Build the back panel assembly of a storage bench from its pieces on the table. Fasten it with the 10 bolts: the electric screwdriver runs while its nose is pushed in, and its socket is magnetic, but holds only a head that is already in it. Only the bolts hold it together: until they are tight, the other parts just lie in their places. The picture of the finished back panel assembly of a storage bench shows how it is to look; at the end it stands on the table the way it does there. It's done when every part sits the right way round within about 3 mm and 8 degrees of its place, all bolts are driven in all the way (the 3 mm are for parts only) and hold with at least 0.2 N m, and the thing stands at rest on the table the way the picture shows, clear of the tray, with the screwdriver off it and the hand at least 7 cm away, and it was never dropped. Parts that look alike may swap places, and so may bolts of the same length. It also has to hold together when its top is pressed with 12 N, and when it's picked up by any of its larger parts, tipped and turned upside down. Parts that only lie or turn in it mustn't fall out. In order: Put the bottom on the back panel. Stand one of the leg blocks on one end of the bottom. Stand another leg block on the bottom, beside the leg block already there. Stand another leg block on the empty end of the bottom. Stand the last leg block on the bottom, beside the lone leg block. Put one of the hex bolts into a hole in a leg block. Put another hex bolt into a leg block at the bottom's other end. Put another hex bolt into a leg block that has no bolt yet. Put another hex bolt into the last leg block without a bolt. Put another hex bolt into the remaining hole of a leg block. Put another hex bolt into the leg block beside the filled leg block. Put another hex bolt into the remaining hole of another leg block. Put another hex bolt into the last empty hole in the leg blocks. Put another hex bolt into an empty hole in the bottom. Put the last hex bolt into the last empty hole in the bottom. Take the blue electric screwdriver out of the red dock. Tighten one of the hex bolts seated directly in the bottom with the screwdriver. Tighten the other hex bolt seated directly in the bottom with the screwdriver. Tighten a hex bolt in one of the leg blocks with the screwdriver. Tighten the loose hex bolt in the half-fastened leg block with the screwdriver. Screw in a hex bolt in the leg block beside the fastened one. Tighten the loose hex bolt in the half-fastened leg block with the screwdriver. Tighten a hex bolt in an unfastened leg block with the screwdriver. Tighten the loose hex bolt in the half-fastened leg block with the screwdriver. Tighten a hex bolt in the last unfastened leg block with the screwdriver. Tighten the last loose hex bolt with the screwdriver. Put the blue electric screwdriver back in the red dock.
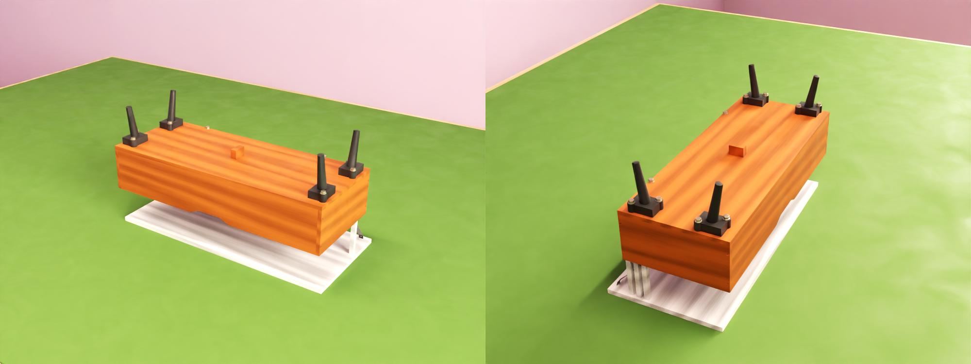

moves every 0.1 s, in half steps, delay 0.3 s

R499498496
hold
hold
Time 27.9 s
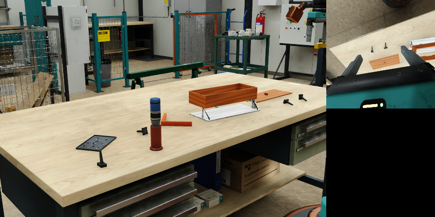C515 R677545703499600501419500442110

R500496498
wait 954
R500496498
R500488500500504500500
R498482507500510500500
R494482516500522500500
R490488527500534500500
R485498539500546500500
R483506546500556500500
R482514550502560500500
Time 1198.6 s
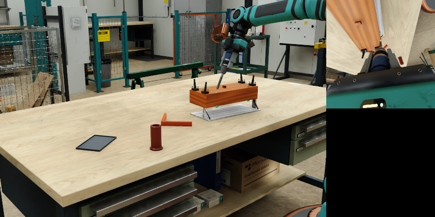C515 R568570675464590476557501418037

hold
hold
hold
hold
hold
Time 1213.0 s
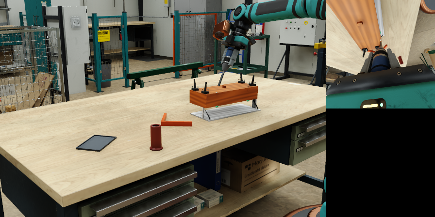C515 R572564678465591478558502418037

R596492552528500462500
R581506543524502465500
R557518529518502475500
R533522514510502483500
R516520504504500493500
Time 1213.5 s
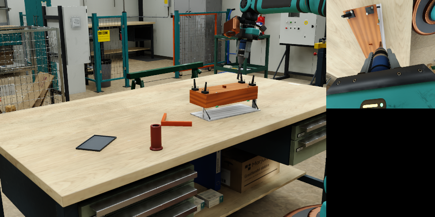C515 R592561689488599493559502419037

R504514501
R502508500
hold
hold
hold
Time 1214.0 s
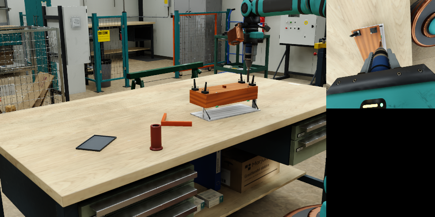C515 R598566693498600500558501419037

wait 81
R501498498
R504500499
R504502499
R504504499
R504506499
R504506499
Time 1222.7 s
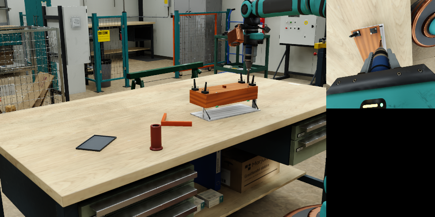C515 R598567693498600500558501419037

R501506498
R501504498
R501502498
R501502498
R501502498
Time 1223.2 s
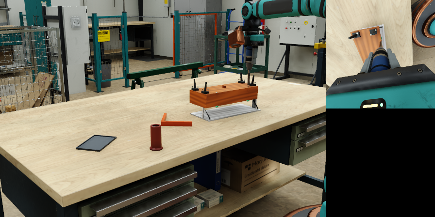C515 R598569693498600500558501419037

R500504498
R502506500
R500506500
hold
R500504498
